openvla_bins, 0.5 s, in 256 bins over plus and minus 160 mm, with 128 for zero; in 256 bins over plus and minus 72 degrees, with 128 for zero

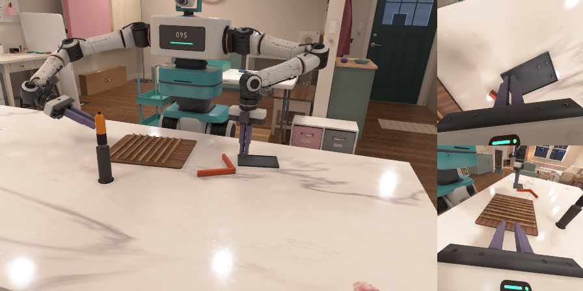R -474 -83 1249, 88 46 13, -6 37 -93, 25. L 96 22 1227, -5 94 34, 93 17 -33, 6. Base. Camera 495, 4 -93 -37

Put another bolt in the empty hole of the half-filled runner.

128 128 128 128 128 128 49 52 97 155 165 94 129 0 128 128 128
